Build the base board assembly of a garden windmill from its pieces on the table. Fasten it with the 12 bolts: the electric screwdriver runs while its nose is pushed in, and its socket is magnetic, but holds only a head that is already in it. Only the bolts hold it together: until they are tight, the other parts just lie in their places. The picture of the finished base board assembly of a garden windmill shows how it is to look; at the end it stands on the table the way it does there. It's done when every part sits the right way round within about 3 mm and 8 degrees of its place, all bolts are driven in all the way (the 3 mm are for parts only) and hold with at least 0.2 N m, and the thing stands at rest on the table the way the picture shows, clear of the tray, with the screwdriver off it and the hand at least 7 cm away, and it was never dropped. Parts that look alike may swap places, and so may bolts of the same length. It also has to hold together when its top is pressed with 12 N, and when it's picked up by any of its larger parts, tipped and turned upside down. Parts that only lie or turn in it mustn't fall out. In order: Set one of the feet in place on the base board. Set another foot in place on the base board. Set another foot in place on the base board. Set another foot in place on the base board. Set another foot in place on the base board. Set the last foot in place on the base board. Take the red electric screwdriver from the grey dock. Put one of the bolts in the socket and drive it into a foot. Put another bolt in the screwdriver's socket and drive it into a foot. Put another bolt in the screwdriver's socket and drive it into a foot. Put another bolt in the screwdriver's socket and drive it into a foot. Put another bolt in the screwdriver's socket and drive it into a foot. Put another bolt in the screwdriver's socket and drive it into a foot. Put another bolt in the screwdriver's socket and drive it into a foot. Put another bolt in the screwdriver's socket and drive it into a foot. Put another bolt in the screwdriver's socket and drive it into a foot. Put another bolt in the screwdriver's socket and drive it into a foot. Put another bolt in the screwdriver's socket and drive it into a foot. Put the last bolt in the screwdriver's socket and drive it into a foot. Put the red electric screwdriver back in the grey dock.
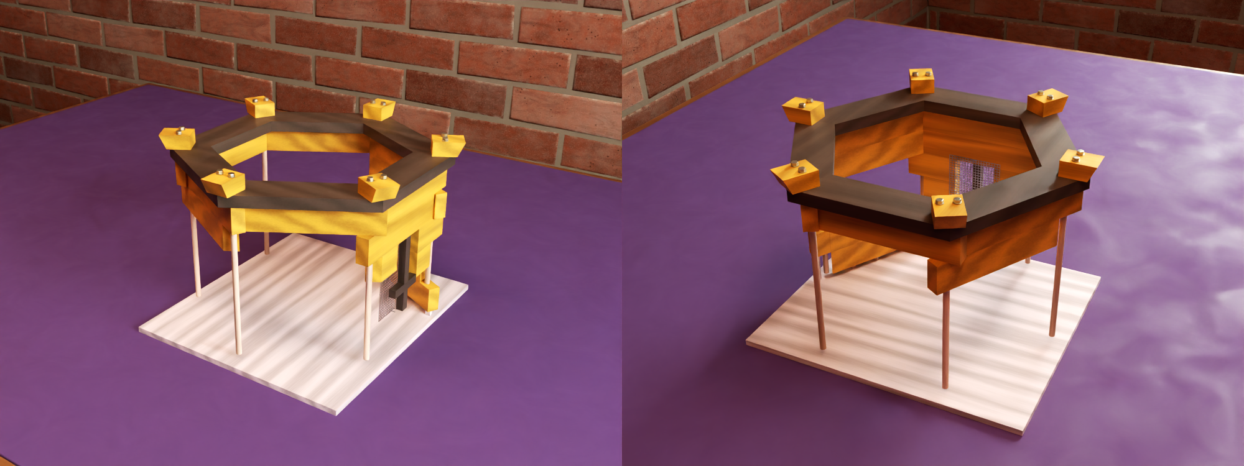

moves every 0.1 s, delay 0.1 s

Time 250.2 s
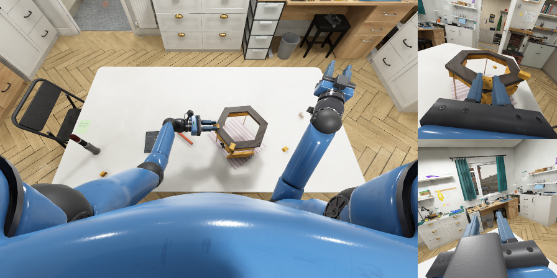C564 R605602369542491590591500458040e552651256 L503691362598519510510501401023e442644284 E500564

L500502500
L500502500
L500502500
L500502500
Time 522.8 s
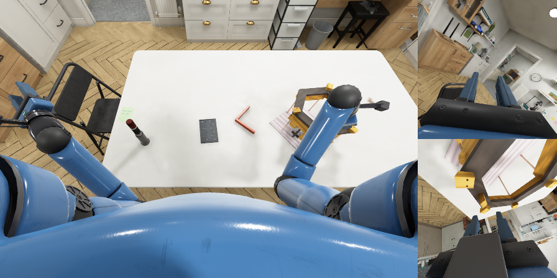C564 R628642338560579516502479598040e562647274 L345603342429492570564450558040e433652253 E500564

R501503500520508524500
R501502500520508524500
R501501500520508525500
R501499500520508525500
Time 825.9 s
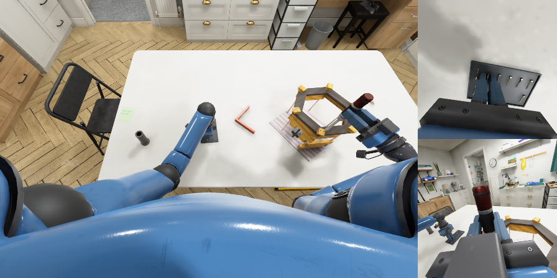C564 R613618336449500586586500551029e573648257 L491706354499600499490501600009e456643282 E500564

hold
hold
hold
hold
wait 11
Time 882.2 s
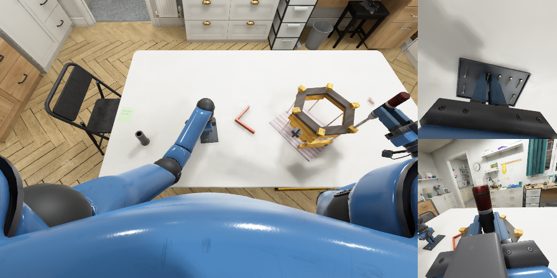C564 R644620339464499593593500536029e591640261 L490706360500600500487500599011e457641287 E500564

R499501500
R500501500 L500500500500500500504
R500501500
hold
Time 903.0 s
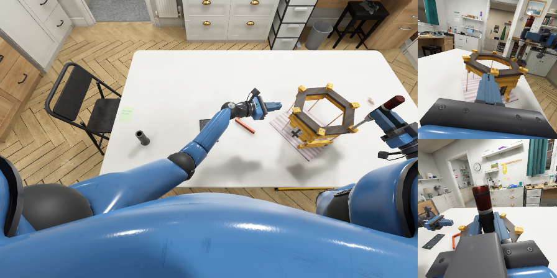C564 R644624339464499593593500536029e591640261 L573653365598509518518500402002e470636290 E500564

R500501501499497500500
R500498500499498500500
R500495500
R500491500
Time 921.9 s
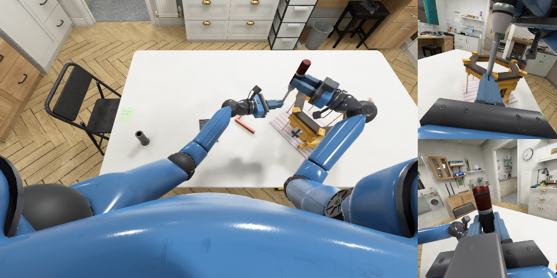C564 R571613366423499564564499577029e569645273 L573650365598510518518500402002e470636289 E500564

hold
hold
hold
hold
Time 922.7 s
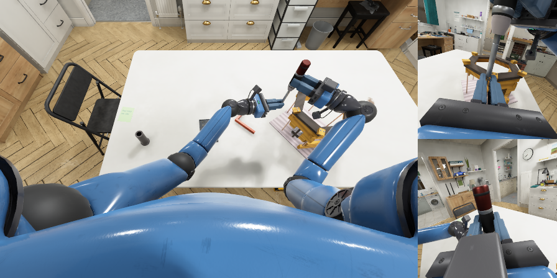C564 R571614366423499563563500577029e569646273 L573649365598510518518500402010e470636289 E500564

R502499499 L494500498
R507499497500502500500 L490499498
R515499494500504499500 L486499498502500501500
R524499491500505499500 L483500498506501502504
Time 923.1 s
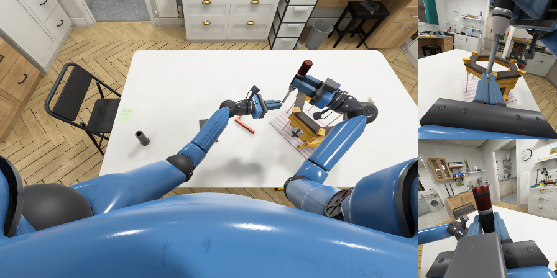C564 R572613366423499564564501577029e569646272 L571649364598510518518500402005e468637288 E500564

R533498489500506500500 L482503497511504505500
R541498486501508500500 L481506498517506509500
R545498484500509500500 L480510499522507511500
R546497484500509500500 L480512499526509513500
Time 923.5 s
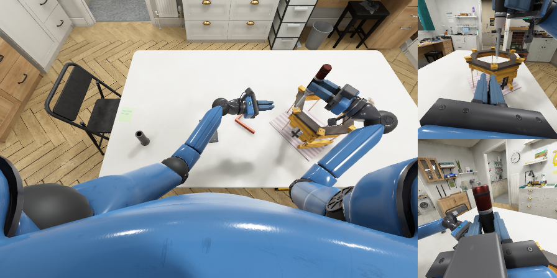C564 R586613361430499571571500570029e573645270 L563651364598515515512518402008e464639287 E500564

R546497485500509500500 L479512500528510514500
R546497484500510500500 L478513499528511515500
R547498484500510501500 L477514499528513515500
R547497484501509500500 L477515500527514515500
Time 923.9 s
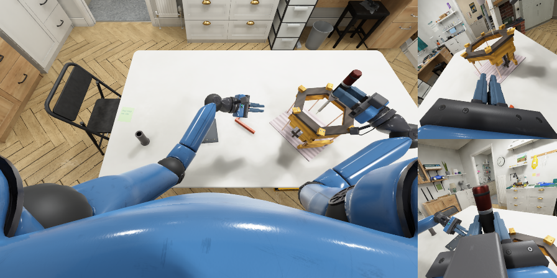C564 R609613353442500582582500558029e579644267 L553657364594532510487560421009e461640287 E500564

R547497484501509500500 L477514501527514514500
R547497484500510500500 L477514500526515514500
R545497484500510500500 L477514499525517515500
R543498485500509500500 L477514500525518515500
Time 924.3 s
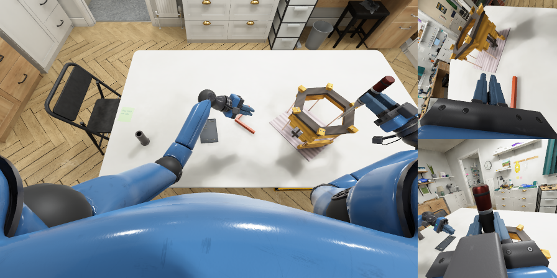C564 R630612346454499589589500546029e587641265 L542664364587549506458580456009e458640287 E500564

R537500487500508500500 L476514500524518515500
R528503490500506500500 L475515500523519516500
R518506494500504500500 L474515501522520516500
R508508497 L474515501521521516500
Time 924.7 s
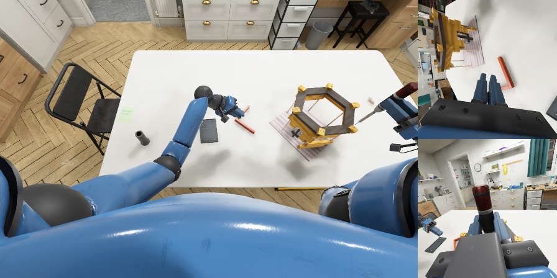C564 R645613341464500593593500536029e594638263 L532670364574567503433574501009e457640288 E500564

R502507499 L474516500519522516500
R500505500 L473516500518523516500
L472515501517524517500
R499501500 L471514501515525517500
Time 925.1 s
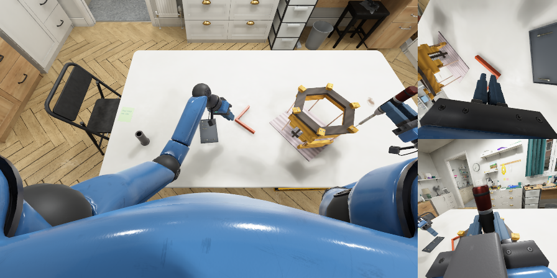C564 R647616340465500594594500535029e594638262 L520677364557582502426551545009e457640289 E500564

L471514501513526517500
L471514501512526518500
L471514501511527518500
L470514500508528518500
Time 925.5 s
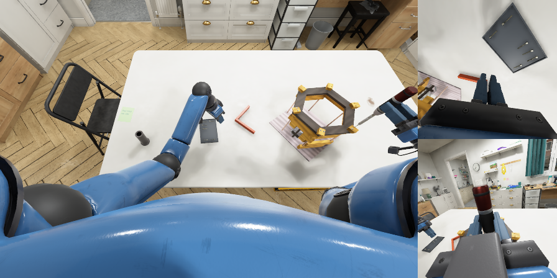C564 R646616340465500594594500535029e594638262 L507684365535594501442520579009e457639290 E500564

L469514500506527518500
L470514500504526517500
L473515500502523515500
L480515501501518512500
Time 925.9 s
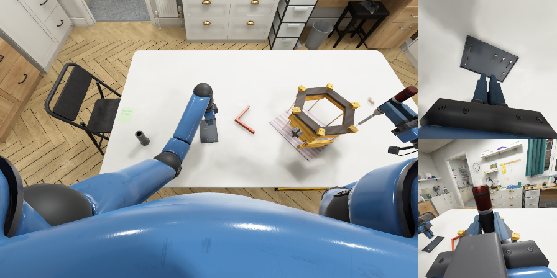C564 R646616341465500594594500535029e594638262 L494690365510599500476503597009e458639291 E500564

L487513501500512508500
L494508501500506504500
L498504501
hold
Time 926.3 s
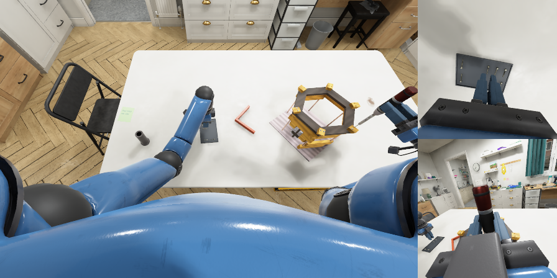C564 R646616340465500594594500535029e594638262 L489695365500600499491501600009e458638292 E500564

hold
hold
hold
hold
hold
hold
hold
L499500500
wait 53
L500501499
R500500500 L500504499500501500500
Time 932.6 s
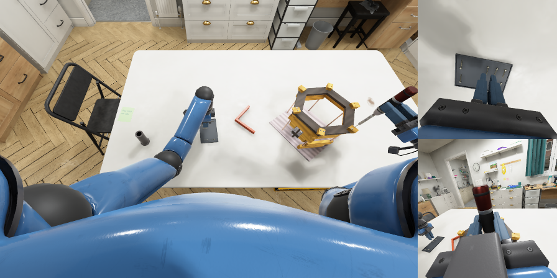C564 R646616341465500594594500535029e594638262 L489696366500600499491501600009e458638292 E500564

L500508500
R499500500 L499513500
R499500499 L499516499
R500501499 L499514499501501500500
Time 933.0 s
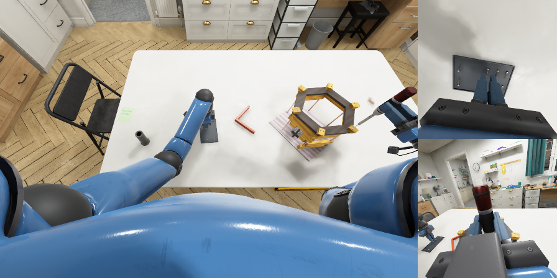C564 R646617341465500594594500535029e594638262 L489699365500600499492501600009e458638292 E500564

L500508499
R500500500 L500505499500500500500
L500504500
R499501500 L500503500
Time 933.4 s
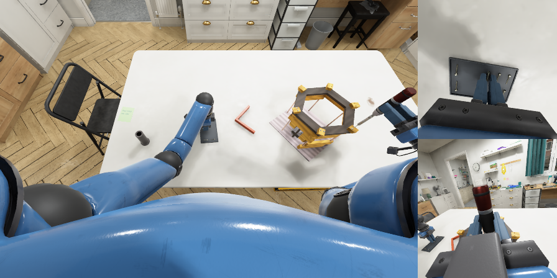C564 R647617341465500594594500535029e594638262 L489704365500600499492501600009e458638292 E500564

L500502500
L500502500
R500500499 L500502500
L500502500
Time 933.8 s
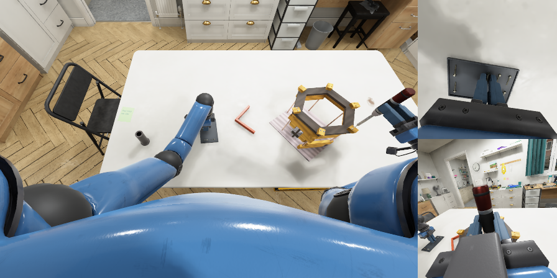C564 R646618341465500594594500535029e594638262 L489705365500600499492501600009e458638292 E500564

L500502500
hold
L500501499
hold
hold
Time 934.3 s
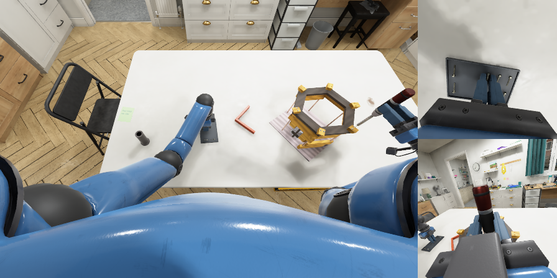C564 R647618340465500594594500535029e594638262 L489706365500600499492500600009e459638292 E500564

hold
hold
hold
hold
hold
hold
hold
L500501500
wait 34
L500501500500500500503
R500501500 L500501500500500500503
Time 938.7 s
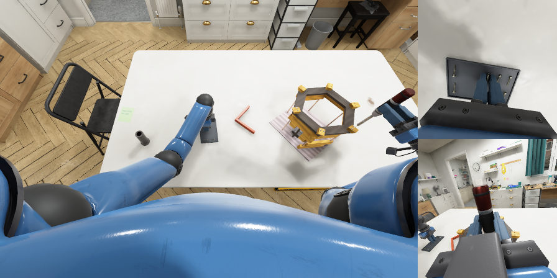C564 R647618341465500594594500535029e594638262 L489706365500600500492500600009e459638292 E500564

R500503500 L500501500500500500503
R499504500 L500501500500500500503
R499504501 L500501500500500500496
R500503501
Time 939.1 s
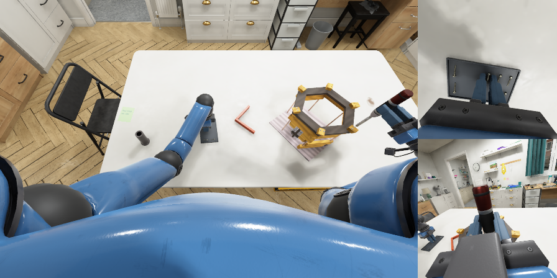C564 R646620341465499594594500535029e593638262 L489706365500600499492501600012e459638292 E500564

R500503500
R500503499
R501503500
R501504500 L500501500
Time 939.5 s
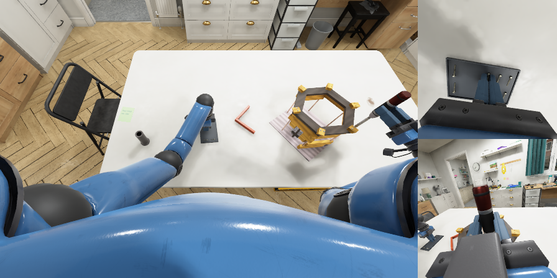C564 R647621341465499593594500535029e593638262 L490706365500600500492500600006e459638292 E500564

R501505500
R501506500 L499501500
R501506500
R500505500 L498501500
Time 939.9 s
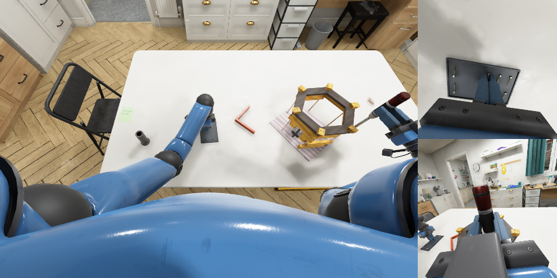C564 R647622341464499593593500536029e593638262 L490706366500600500492500600005e459638292 E500564

hold
hold
R501505501 L499501501500500500494
hold
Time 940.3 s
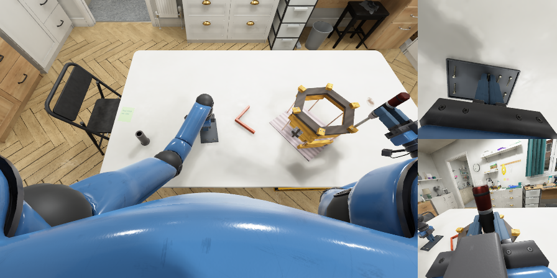C564 R647622341464498593593500536029e593638262 L489706366500600500492500600005e459638292 E500564

hold
hold
R500504501
hold
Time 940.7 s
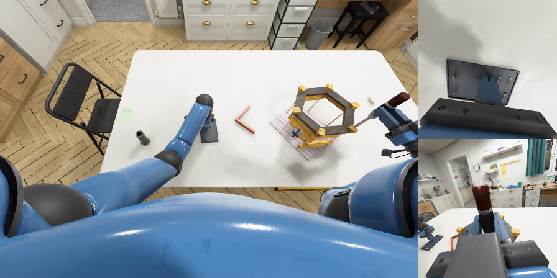C564 R647622341464498593593500536029e593638262 L489706366500600500493500600002e459638293 E500564

hold
hold
hold
hold
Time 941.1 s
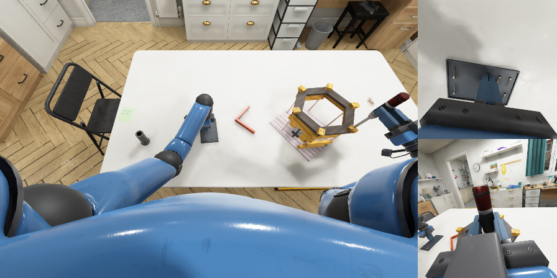C564 R647622341464499593593500536029e593638262 L489706366500600500492500600002e459638292 E500564

hold
R501505501
L501500500
L501497500
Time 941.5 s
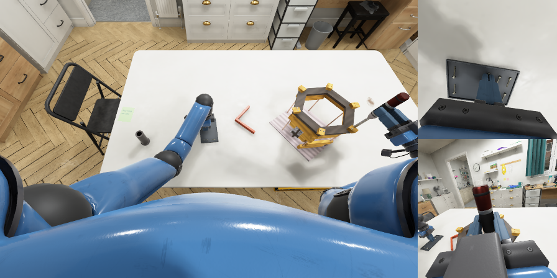C564 R647623341464498593593500536029e593638262 L489706366500600500492500600002e459638293 E500564

L502493501500499500500
L503488501500498499500
L506484501499496497500
L512482500499491494500
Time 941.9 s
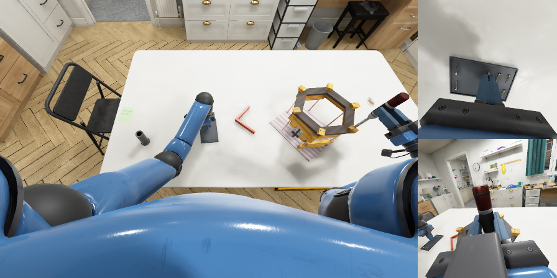C564 R647623341464499593593500536029e593638262 L490703365501600500491500600002e459638292 E500564

L520482500498486490500
R501505501 L528484500497480486500
L532484500495476483500
L534485500493474482500
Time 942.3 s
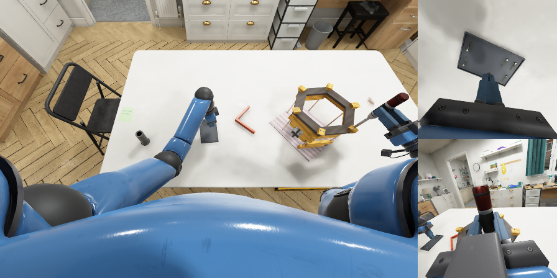C564 R647623341464499593593500536029e594638262 L500695365518598499466508594002e459638292 E500564

L534485500492474482500
R500505501 L533484500490474483500
L532485499487474483500
L532485500486475483500
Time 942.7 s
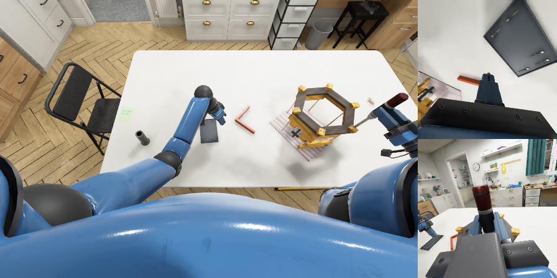C564 R647623341465499593593500535029e593638262 L514688365544590498438532571002e458638292 E500564

L531486499484476483500
L531486499483477484500
L529486499482477485500
L528486499480478485500
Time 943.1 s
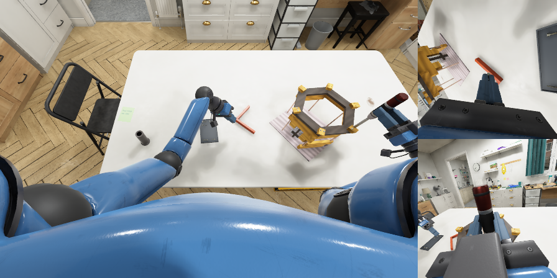C564 R647623341464499593593500536029e593639262 L526682365563578498429558540002e459638292 E500564

L528486499479479485500
R500505500 L528486500478480485500
L527486501477481486500
R501505501 L527486501476482486500
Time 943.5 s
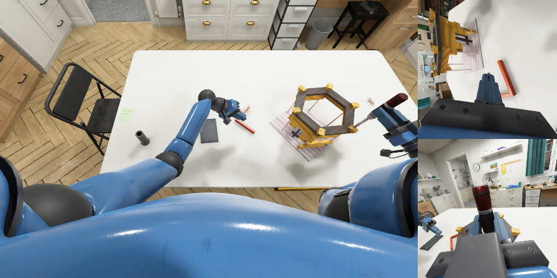C564 R647623341464498593593500536029e593639262 L538676364579561499439579495002e460638292 E500564

L527486501475482486500
R501505500 L526487500475483487500
L525487500475484487500
L525487501474485487500
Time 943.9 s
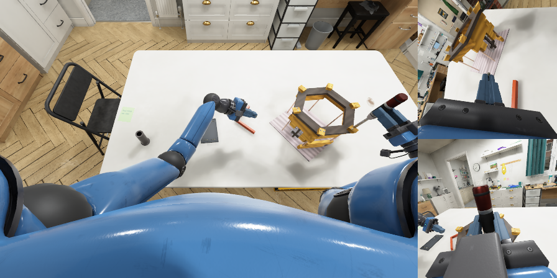C564 R647624341464498593593500536029e593639262 L551669364591542503466577446002e462637292 E500564

L525487501473486487500
L524486501472487487500
L523486501472488487500
L522487502472488487500
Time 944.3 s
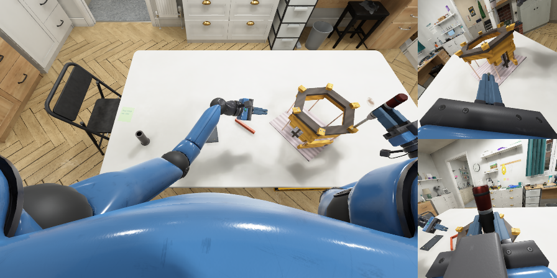C564 R647624341464498593593500536029e593639262 L560664365596527507491555417002e465637291 E500564

L522488501473489488500
L521488500475491489500
L518487500479493490500
L512488500485495493500
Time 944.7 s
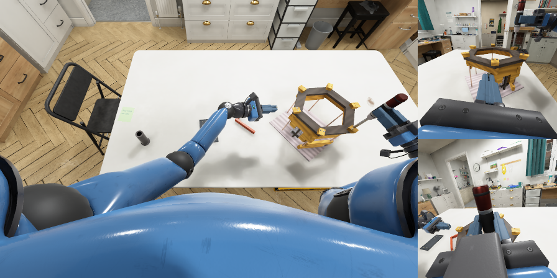C564 R647624341464498593593500536029e593639262 L571657365598513515514513402002e469635291 E500564

L507489501491497496500
L503492501
L501495500499499500500
hold
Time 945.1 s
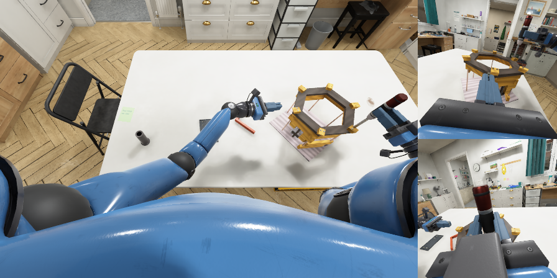C564 R647624341464498593593500536029e593639262 L573653365598509518518500402002e470635290 E500564

hold
hold
hold
hold
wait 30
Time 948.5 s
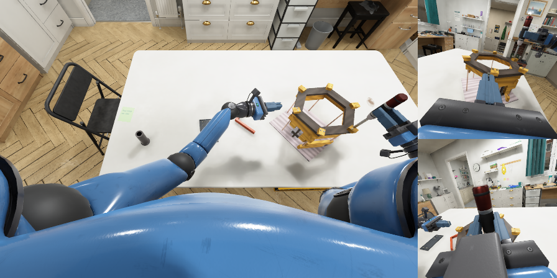C564 R647624341464498593593500536029e593639262 L573653365598510519519500402002e470636290 E500564

hold
hold
hold
hold
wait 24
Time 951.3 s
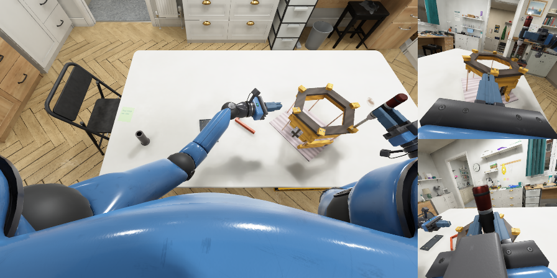C564 R647624341464498593593500536029e593639262 L573653365598510519519500402002e470636290 E500564

hold
hold
hold
hold
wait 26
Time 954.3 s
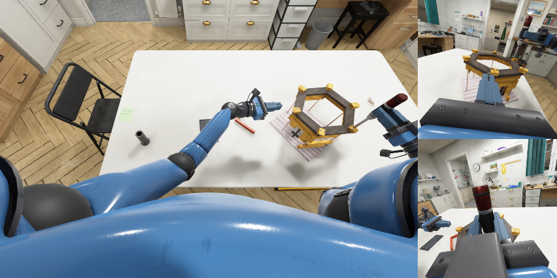C564 R647624341464498593593500536029e593639262 L573653365598510519519500402002e470636290 E500564

R500503500499498500500
R500501500499496500500
R500501500499496500500
R500499500
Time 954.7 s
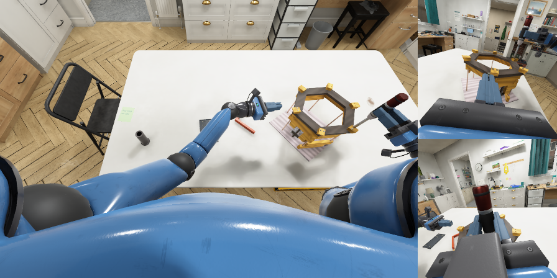C564 R647623341461498592592500539029e594638262 L573653365598510519519500402002e470636289 E500564

R499496500499499499500
R499492500
R499486499
R499487499
